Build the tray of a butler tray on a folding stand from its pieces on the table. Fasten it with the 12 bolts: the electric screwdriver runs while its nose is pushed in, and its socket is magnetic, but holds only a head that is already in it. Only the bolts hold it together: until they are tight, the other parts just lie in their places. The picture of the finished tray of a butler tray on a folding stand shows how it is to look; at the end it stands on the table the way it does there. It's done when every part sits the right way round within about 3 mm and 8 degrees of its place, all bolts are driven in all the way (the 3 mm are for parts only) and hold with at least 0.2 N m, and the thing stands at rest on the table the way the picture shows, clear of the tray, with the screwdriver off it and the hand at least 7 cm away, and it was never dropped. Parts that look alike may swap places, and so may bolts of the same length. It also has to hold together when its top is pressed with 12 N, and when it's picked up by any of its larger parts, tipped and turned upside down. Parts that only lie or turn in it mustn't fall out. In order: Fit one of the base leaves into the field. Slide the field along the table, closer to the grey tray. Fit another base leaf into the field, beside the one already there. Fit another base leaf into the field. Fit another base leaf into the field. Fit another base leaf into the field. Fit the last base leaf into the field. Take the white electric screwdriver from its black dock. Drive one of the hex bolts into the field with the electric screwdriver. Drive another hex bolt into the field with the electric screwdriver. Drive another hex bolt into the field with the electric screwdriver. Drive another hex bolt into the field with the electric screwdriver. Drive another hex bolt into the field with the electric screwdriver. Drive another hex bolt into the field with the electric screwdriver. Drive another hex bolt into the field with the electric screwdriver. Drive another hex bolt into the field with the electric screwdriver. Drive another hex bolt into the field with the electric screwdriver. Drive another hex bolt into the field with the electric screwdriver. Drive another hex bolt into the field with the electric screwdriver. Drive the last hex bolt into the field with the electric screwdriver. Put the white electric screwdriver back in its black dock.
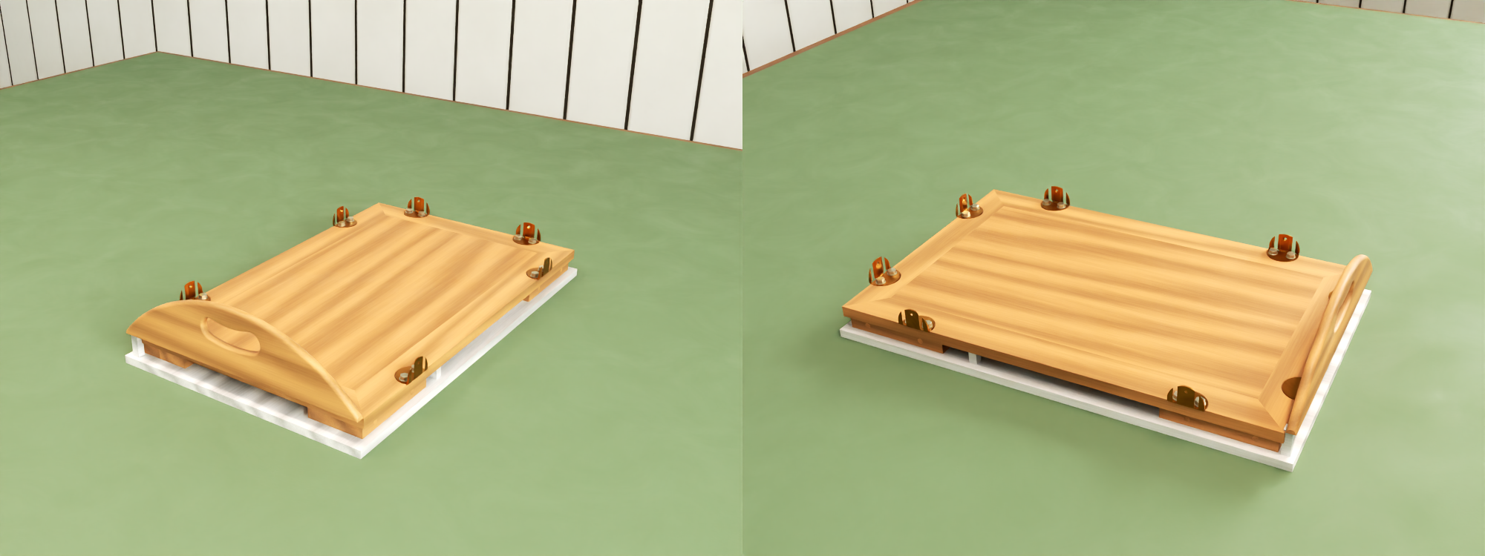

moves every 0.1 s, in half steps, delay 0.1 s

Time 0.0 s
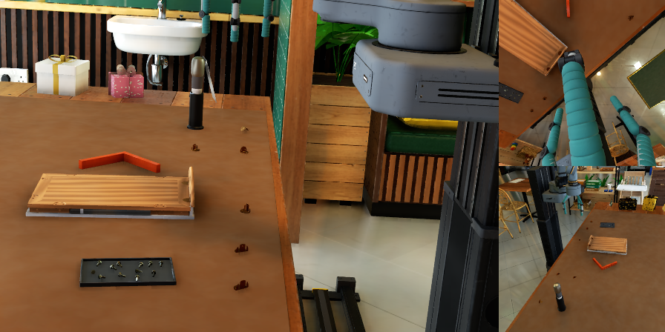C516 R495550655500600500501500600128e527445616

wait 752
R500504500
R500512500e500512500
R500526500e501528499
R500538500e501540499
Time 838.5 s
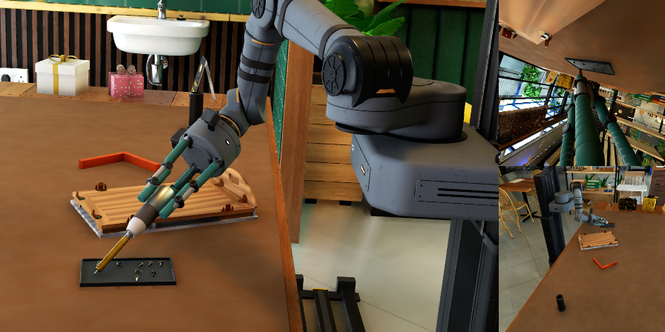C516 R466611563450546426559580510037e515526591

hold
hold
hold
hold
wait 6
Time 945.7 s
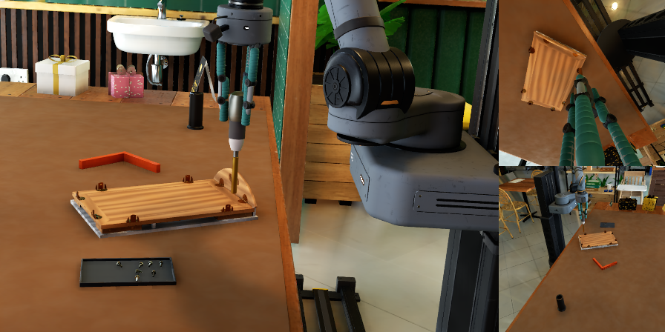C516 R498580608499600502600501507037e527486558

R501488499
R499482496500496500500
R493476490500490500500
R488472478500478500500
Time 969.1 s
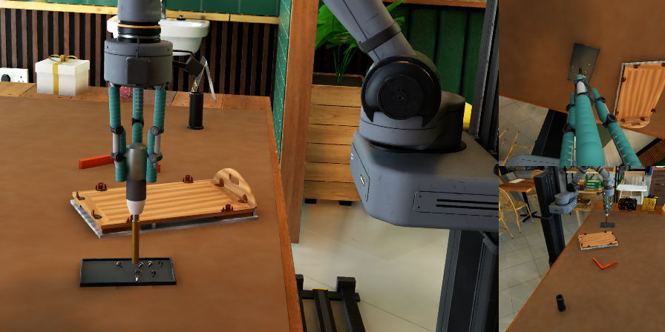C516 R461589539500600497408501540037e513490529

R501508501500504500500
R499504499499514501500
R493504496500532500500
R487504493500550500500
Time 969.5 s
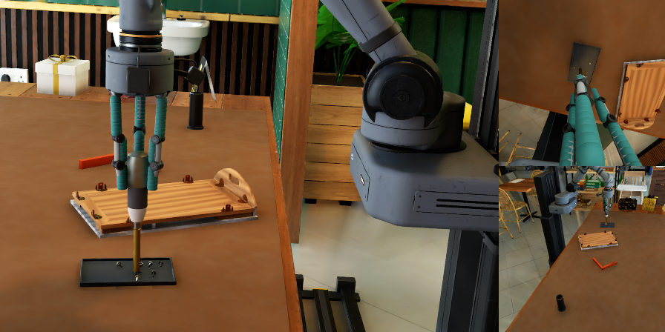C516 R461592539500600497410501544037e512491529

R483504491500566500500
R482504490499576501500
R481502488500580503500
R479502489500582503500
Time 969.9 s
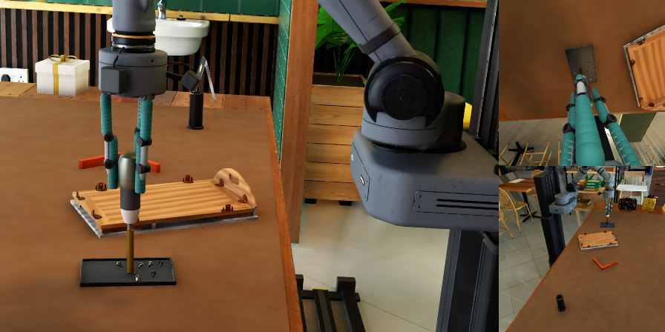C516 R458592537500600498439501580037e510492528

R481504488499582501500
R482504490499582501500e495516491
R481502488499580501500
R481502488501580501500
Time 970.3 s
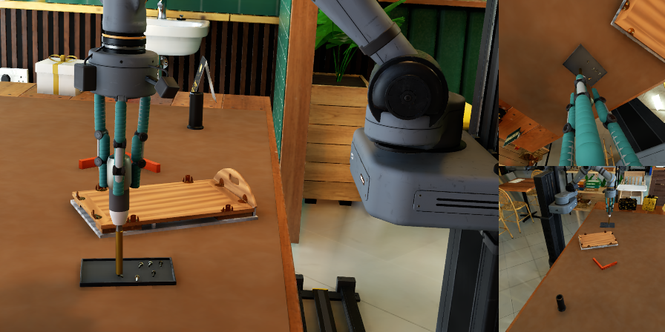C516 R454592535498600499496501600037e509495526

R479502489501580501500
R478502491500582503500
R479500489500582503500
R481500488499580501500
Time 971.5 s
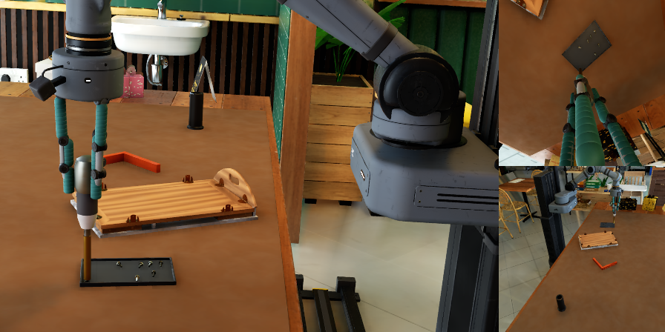C516 R444592528499600503599501517037e501503522

R499498499
R499496499
R499492499
R503488503497500503500
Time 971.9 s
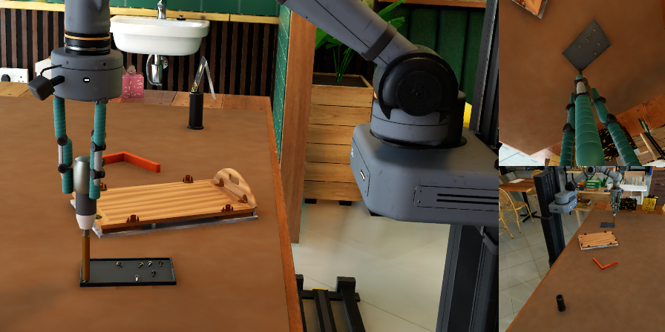C516 R443592528499600502599501517037e501503522

R511486512493496507500
R518488522487494509500
R523494530481490512500
R526502536477488516500
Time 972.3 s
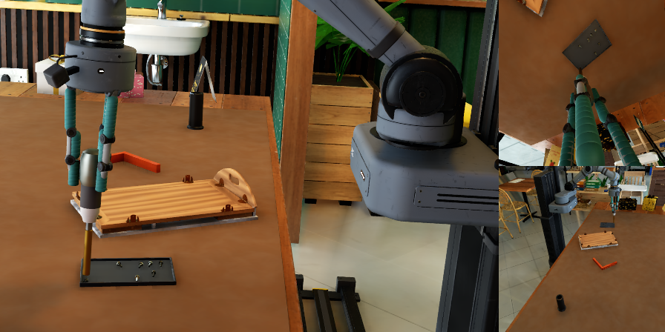C516 R446589531493600495598508520037e506500525

R527508540475488520500
R527510543475488520500
R528514542475488520500
R527518540477488522500
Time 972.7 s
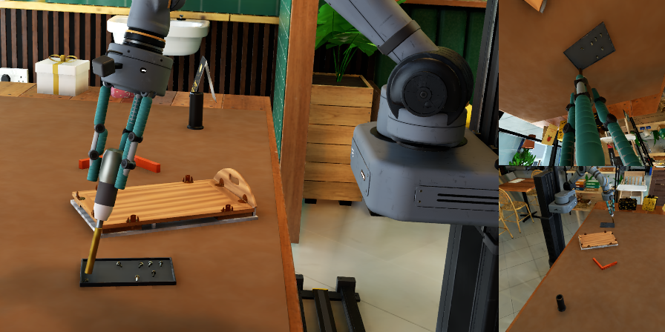C516 R452592540479595475593527526037e515497536

R528518539478488523500
R530518538478488523500
R529520536477488525500
R529524533477488525500e503532571
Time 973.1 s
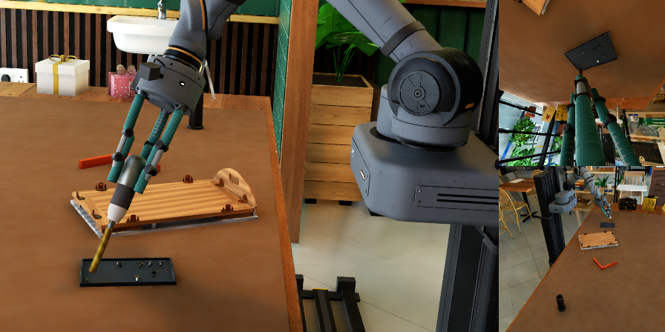C516 R458596548466583457584548527037e521500549

R527528535478488526500
R524530535478490526500e495546579
R523532533479492528500
R517534530479492528500e492562585
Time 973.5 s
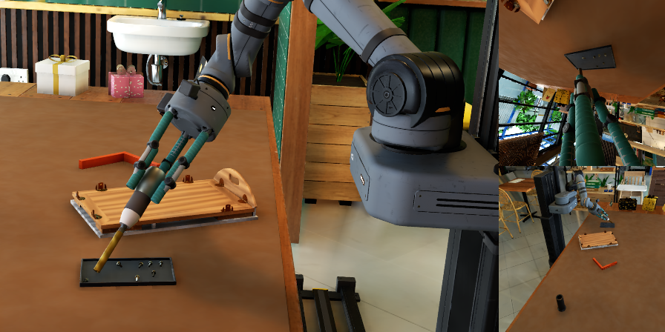C516 R463603556455567441570568523037e521509565

R516534526481492526500e487566586
R513534523484494524500
R509526516488496517500e496552554
R507514507493498510500
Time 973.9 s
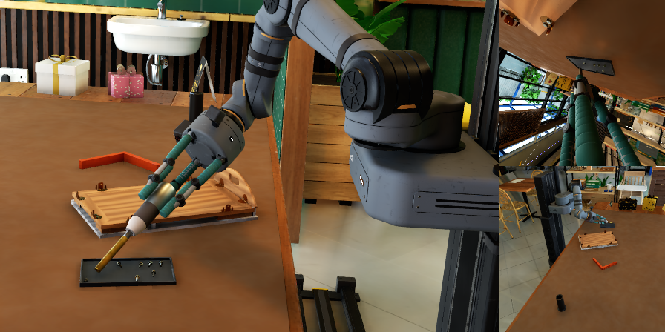C516 R466610561447548430555582515037e520523582

R503506503
R501502501
R501498501501500501500
hold
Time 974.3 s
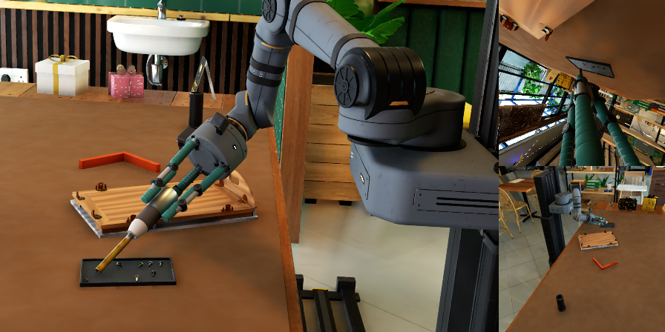C516 R467611562446546429553584514037e519527587

hold
hold
hold
hold
R500500500
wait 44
R497500494499498501500
R495500489
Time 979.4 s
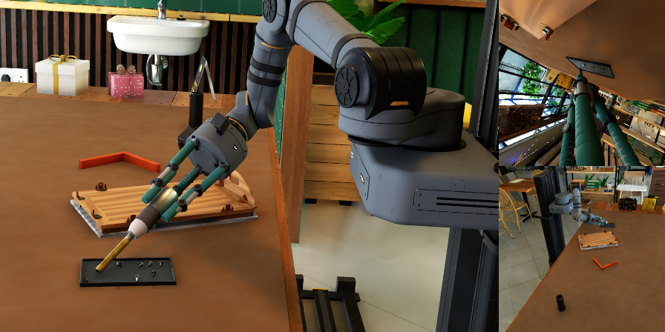C516 R467612562446546429552584515037e519527586

R492502486
R492502486
R492504488500498500500
R493506493
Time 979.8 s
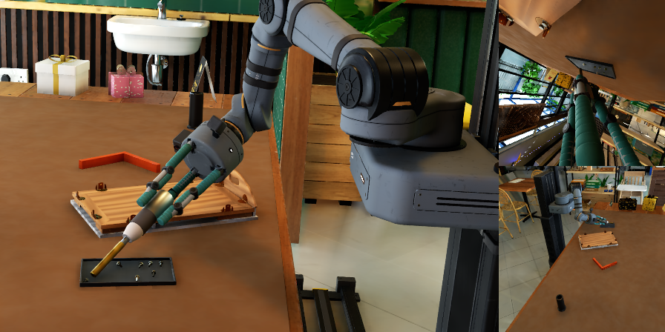C516 R465612559447545429552584515037e518528585

R496506496
hold
hold
hold
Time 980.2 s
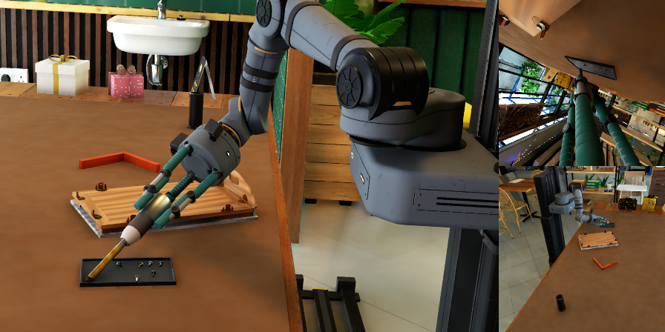C516 R464613558447545428551585515037e517529585

hold
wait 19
R499498499
R497498497
R496498496
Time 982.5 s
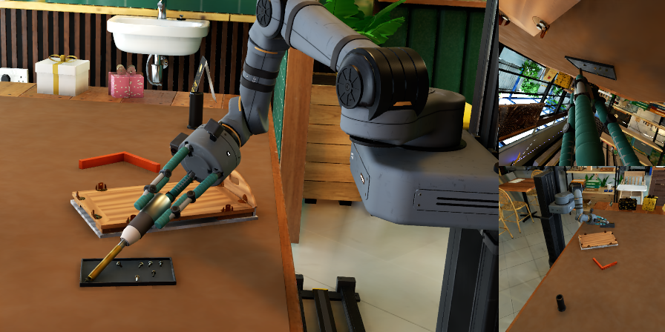C516 R464613558447545428551585515037e517529585

R496498496
R496498496
R497498497
R499498499496504496500
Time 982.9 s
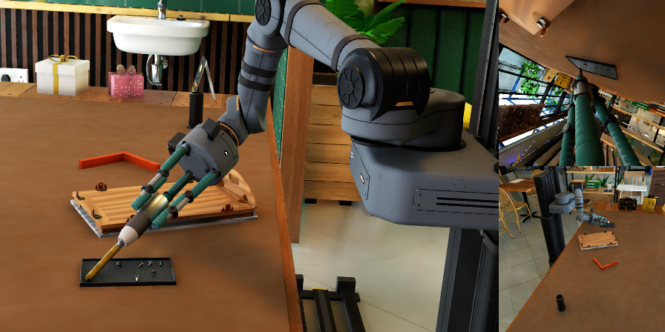C516 R463613557447545428552584515037e516528584

R500498500491508487500
R500500500488510484500
R500500500489510486500
R500500500497504497500
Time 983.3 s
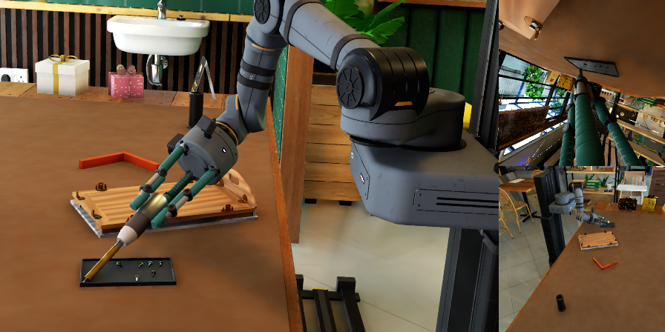C516 R463613557447546428559581508037e516528584

R500500500507494510500
R500500500511490517500
R499498501512488519500
R500498500515488519500
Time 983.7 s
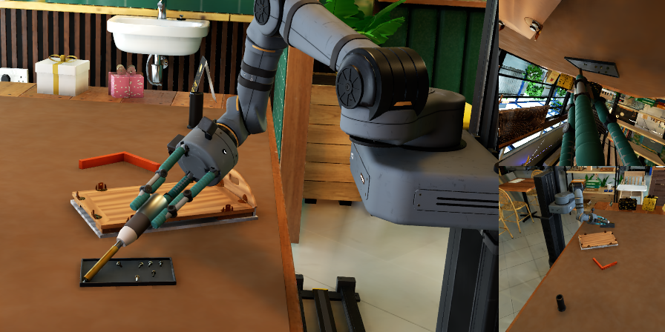C516 R463613557447545428555583511037e516528584

R500498500514488517500
R500500500504496507500
R499500501495504494500
R501496504493506490500
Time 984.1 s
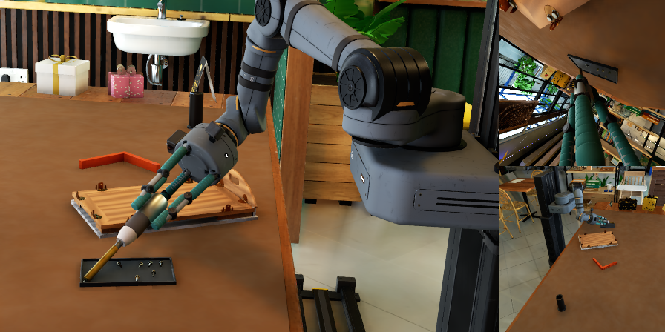C516 R463613557447545428545587521037e516529584

R505492506
R510492510
R511492514
R514494520499500501500
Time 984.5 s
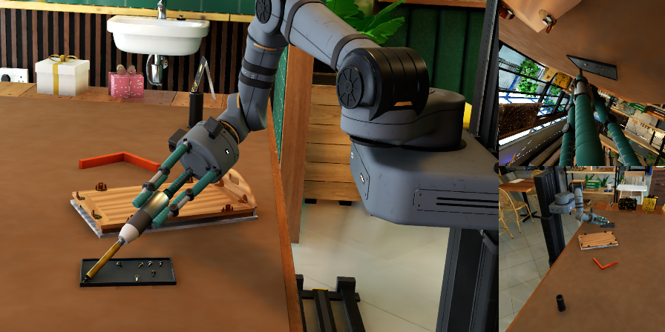C516 R464612558447546428549585518037e517527585

R518496525
R512498519
hold
hold
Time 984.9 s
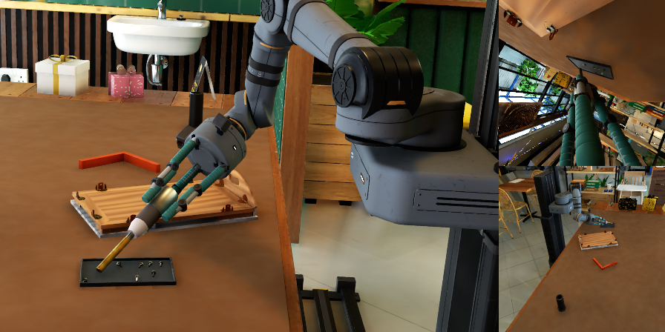C516 R467611562447545428549585518037e519528588

hold
hold
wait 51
R499500501
R492500500500494500500
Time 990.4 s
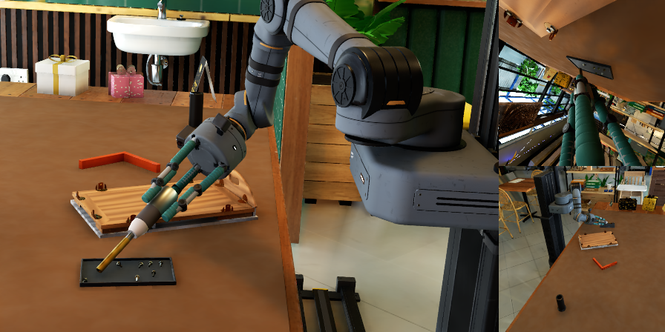C516 R467611562447545428549585518037e519528587

R482500501499488499500
R467502503499480499500
R460502504499480499500
R469502502499484499500
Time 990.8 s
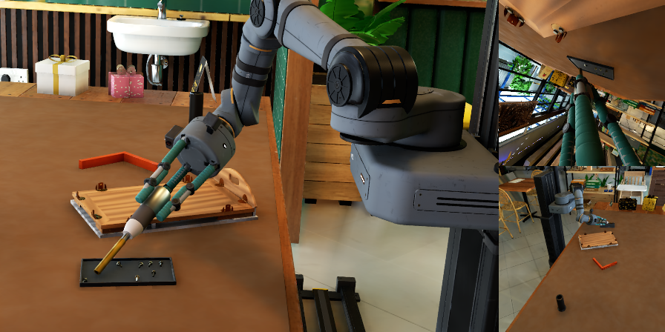C516 R463612563454545424548585522037e512531589

R479502498499490499500
R489504494
R496506493499500501500
hold
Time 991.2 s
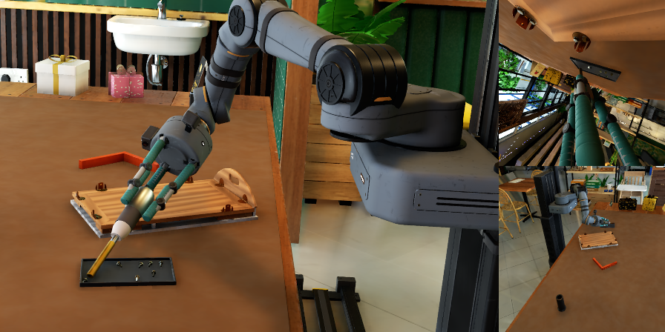C516 R458613562462546419548584525037e505534589

hold
hold
hold
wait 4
R500500500501498499500
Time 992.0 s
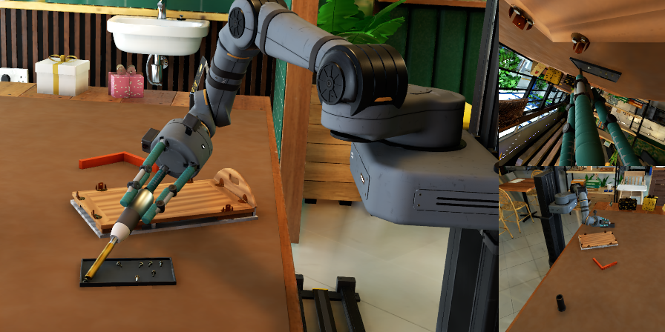C516 R458613562462545419547585525037e505535589

hold
hold
hold
hold
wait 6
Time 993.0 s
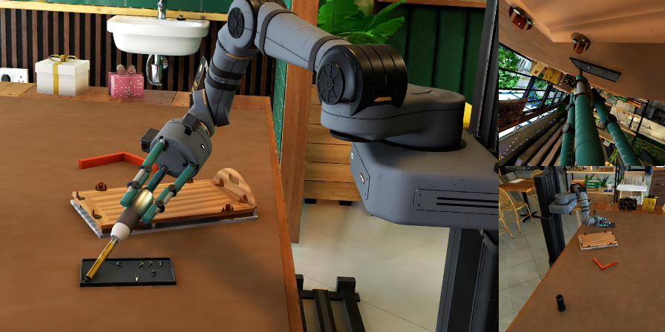C516 R458613562462545419547585525037e505535589

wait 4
R499500499
R499500496
R497500494
R497500494
R496500496
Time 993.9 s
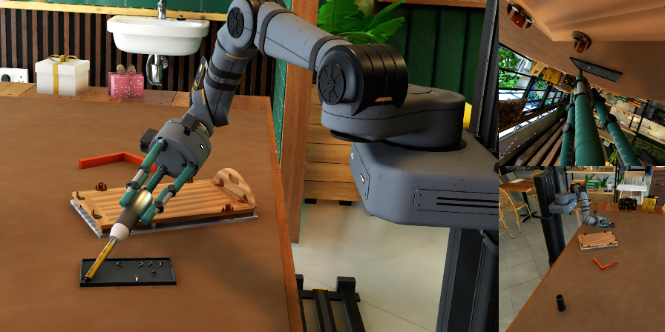C516 R457613561463545419547585525037e505535589

R497498494
R499498496499504496500
R500498500496508487500
R501500501494510481500
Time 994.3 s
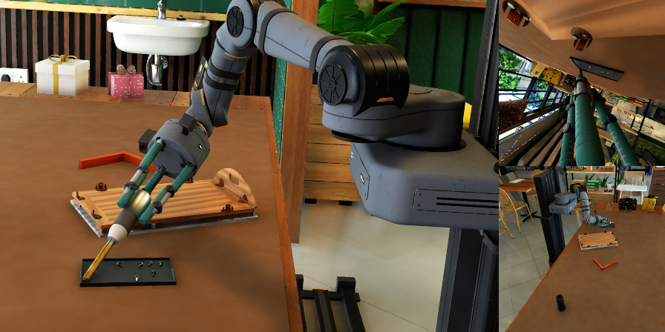C516 R457613560462545419550584523037e505534588

R501500501492510480500
R500500500497504491500
R500500497504496507500
R500500497509490519500
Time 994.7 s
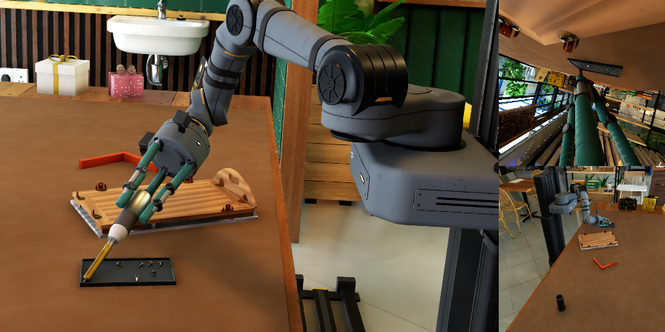C516 R457613560463545419558580518037e504534588

R501500499509488522500
R500498500511488523500e504508493
R501498501509488522500
R503498500505494509500
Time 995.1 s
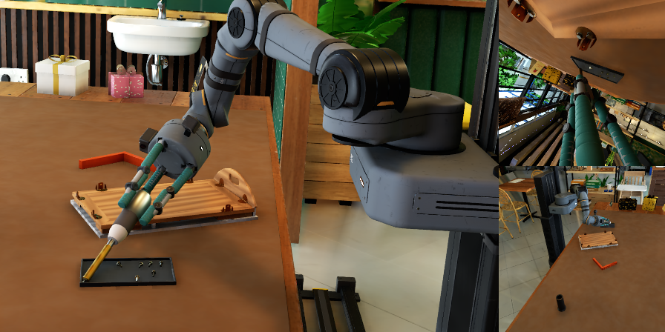C516 R457613560462544419542587528037e505535588

R500498500499502493500
R501500501495506489500
R504496507
R507492513
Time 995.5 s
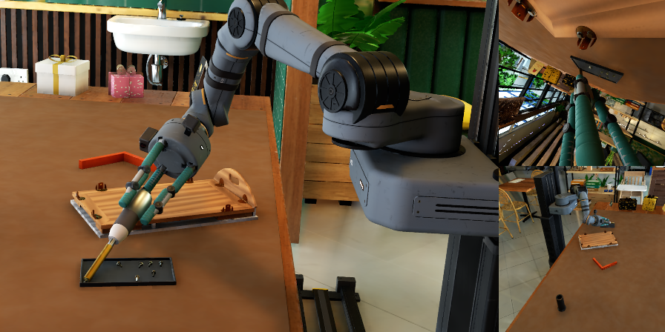C516 R457613560462545419544585527037e505535588

R506490519
R506492524
R509494527
R508496520499500501500
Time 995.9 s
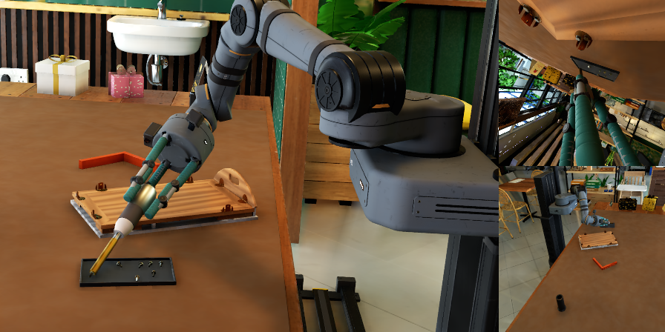C516 R459611564462546419545585527037e506534590

R504498510
hold
hold
hold
hold
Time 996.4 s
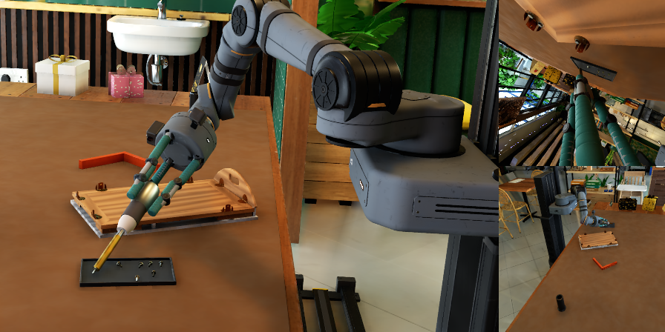C516 R459611566462545419544585527037e507534592

hold
hold
hold
hold
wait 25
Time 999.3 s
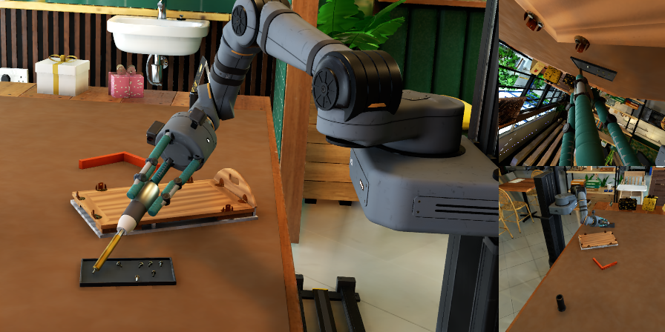C516 R459611566462545419544585527037e507534592

hold
hold
hold
hold
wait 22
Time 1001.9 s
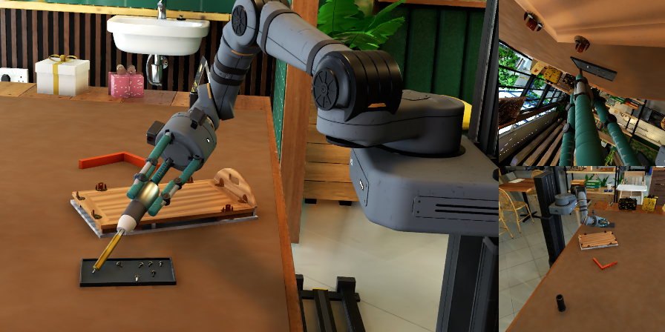C516 R459611566462545419544585527037e507534592

hold
R504490504501500499500
R508480509504500499500
R515462513510500496500
R519446518516500493500
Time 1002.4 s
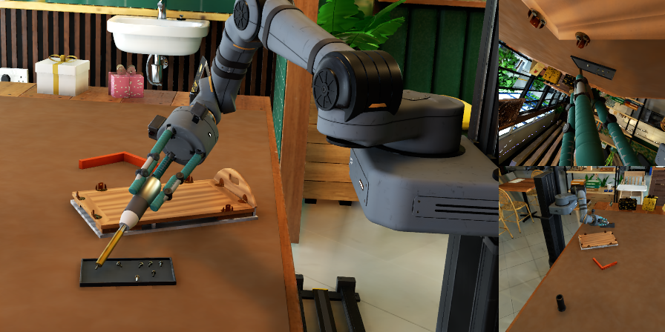C516 R461609568463548421545584529037e507532591

R526434525522498491500
R531430534523498489500
R531434536526500487500
R530446535527500488500
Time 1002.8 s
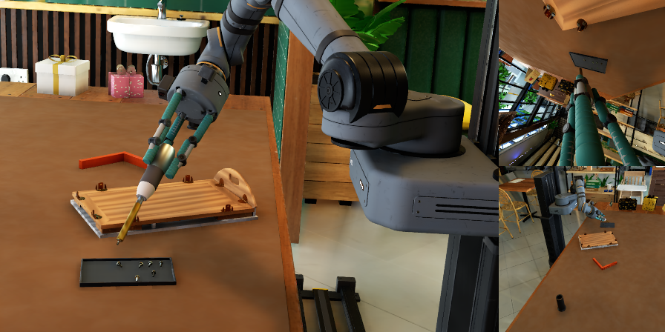C516 R466595574467564431551574543037e513515584

R529454533529498487500
R527460535529498487500
R529464533530500488500
R529470531530500488500
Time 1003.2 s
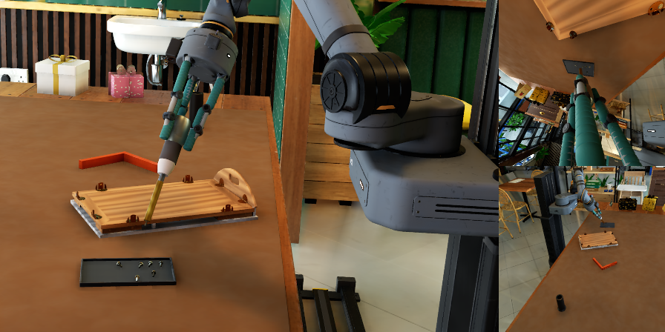C516 R473585581474581447558557559037e517502575

R530474526529500487500
R529480528530500485500
R529486528530500485500
R527490526530498485500
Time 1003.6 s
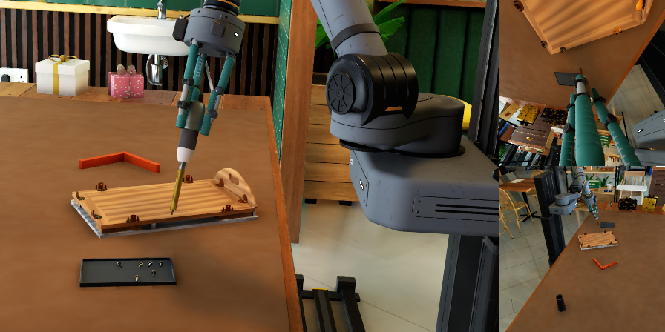C516 R479580588483593468563535569037e521494565

R526494525530498488500
R525496523530500488500
R530500529527500488500e516496471
R533502538522500491500
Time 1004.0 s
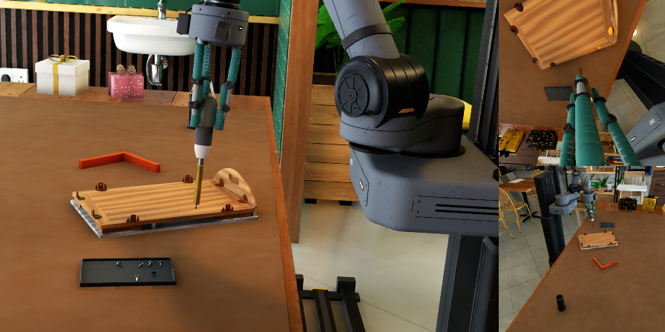C516 R485579593492599490565513575037e524490556

R535504546516500493500
R535502549510500496500
R530500541
R522500529
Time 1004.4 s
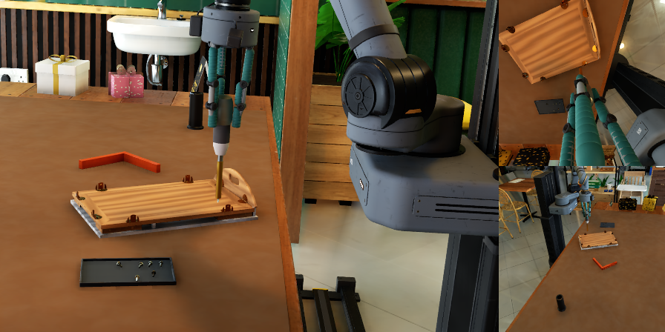C516 R492580603497600500565502576037e527490555

R512500516
R503498506501500499500
R500498500
hold
